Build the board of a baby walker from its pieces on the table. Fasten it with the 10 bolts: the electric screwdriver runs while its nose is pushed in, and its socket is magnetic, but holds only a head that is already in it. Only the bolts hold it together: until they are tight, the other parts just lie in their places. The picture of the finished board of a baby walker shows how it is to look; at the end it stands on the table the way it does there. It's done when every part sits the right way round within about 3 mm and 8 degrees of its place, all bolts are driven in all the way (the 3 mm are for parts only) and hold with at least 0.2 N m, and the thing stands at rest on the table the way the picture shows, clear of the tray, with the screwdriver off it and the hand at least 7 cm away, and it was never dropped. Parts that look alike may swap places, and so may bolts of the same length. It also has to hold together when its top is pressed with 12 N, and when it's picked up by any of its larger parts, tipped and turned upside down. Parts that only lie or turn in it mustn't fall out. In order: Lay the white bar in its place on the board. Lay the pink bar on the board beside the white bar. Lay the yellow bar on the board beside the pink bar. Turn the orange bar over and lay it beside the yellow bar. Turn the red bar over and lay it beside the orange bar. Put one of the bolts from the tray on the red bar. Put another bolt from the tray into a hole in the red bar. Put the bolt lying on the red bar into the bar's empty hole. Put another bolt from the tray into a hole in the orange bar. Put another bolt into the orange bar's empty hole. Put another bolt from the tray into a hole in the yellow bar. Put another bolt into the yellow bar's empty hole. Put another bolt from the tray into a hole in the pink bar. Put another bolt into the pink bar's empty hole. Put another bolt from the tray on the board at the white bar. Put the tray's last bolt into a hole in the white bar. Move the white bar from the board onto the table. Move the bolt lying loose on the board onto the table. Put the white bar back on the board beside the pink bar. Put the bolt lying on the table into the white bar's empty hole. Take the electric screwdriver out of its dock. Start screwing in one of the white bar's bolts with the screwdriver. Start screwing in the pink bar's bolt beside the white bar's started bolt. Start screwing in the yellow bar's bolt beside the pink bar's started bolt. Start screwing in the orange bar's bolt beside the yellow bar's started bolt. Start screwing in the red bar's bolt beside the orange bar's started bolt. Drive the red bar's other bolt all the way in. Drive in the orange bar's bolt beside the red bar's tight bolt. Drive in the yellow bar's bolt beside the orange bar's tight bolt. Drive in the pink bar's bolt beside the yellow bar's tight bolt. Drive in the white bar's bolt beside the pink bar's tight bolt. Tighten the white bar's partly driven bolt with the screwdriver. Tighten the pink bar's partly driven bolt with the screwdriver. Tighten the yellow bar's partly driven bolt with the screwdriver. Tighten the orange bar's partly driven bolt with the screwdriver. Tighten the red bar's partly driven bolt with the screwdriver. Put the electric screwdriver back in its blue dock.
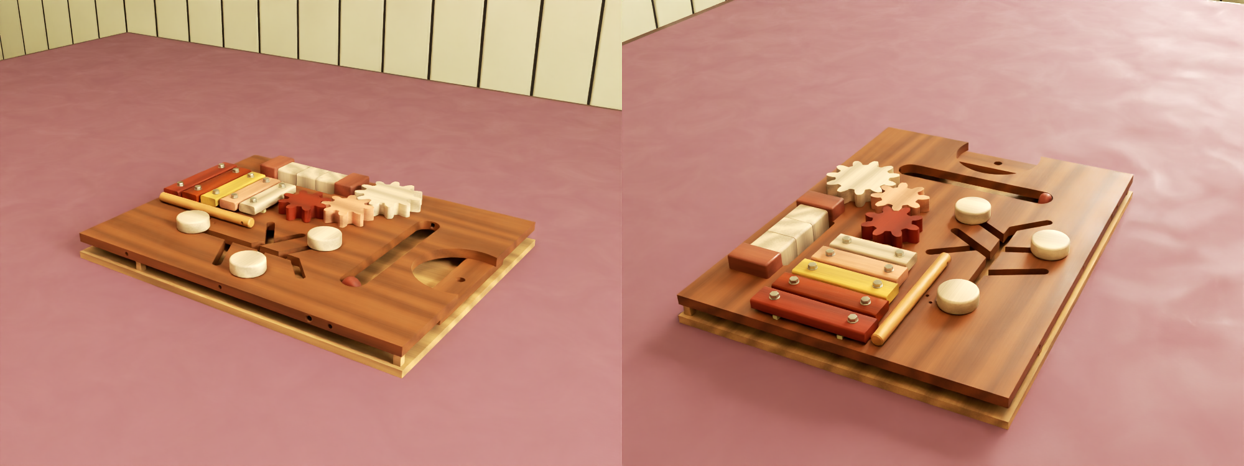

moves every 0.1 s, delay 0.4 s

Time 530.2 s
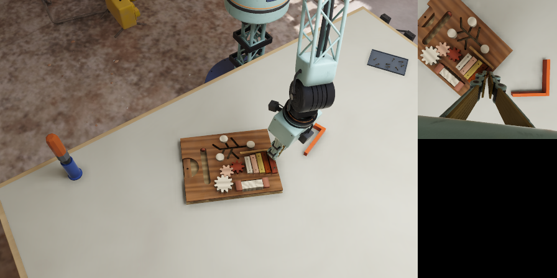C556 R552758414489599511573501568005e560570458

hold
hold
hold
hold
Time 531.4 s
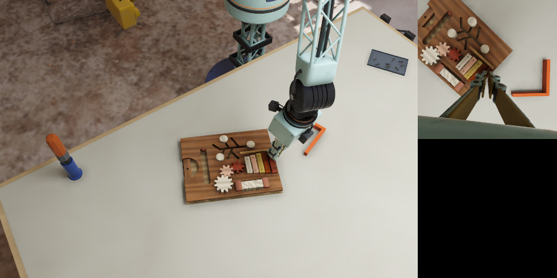C556 R552758414489599510573501568005e560570458

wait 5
R500499500
R500498501499500501500
R500500501
R500502502
R499502501
hold
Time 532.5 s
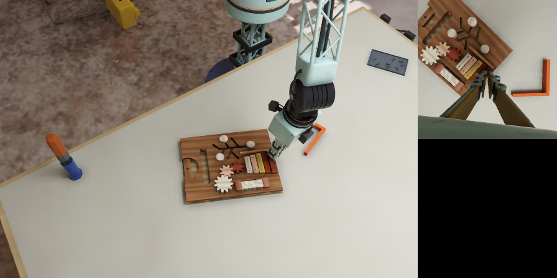C556 R552758414488599510573501568005e560570458

hold
R500501500
hold
hold
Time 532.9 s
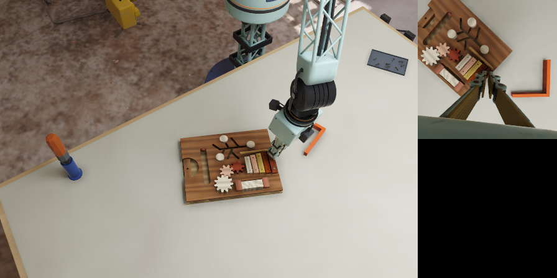C556 R552758415488599510573503568005e561569459

R500502500
hold
hold
R500501500
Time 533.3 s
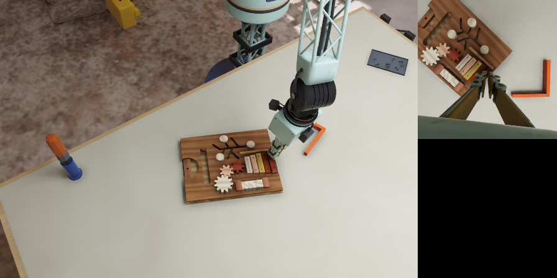C556 R552758415487599510573503568005e561569459

hold
hold
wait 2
R500502500
hold
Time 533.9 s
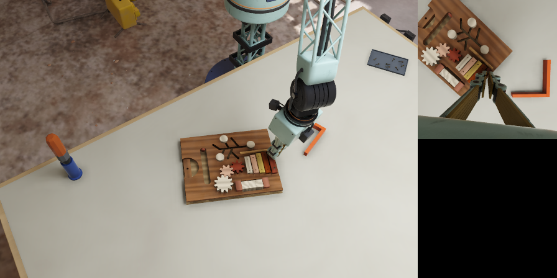C556 R552758415487599510573503568005e561569459

R500501500
hold
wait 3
R500502500
hold
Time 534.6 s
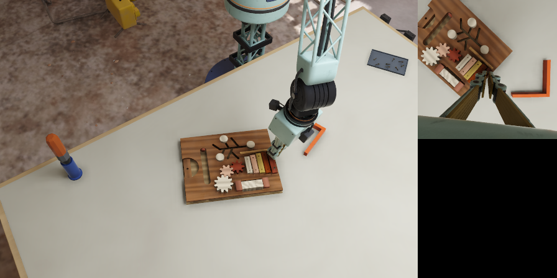C556 R552758415487599510573503568005e561569459

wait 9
R499497501
R498490503
R495487506
R491491510
R489497511
R492499509
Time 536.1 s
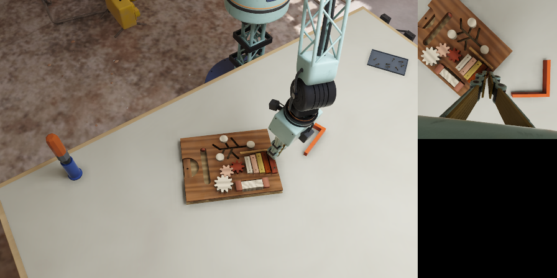C556 R552758415487599510573503568005e561569459

R495500506
R498500502
hold
hold
